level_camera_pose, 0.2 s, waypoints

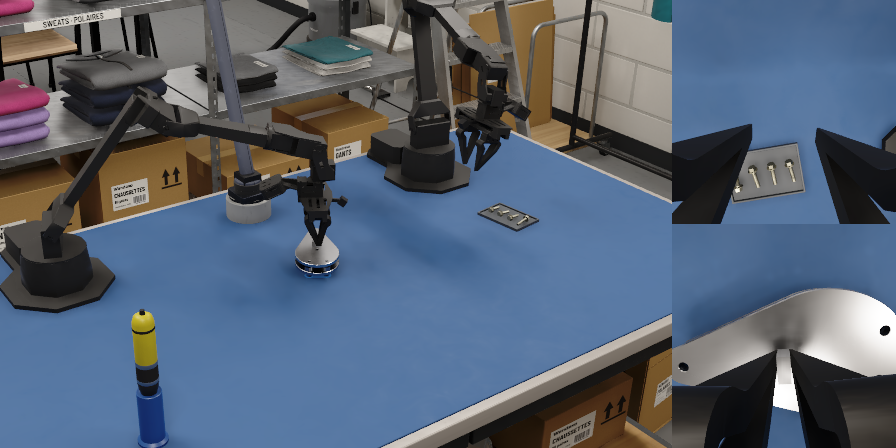R -29 968 1846, 0 100 0, 6 0 -100, 7. L 303 871 2027, -16 98 -10, -48 1 88, 40. Camera 1016, 0 45 89, 100 -1 0
R493742711500600500506500400007 L576718757484598490452501588040

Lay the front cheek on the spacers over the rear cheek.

R493742711500600500506500400003
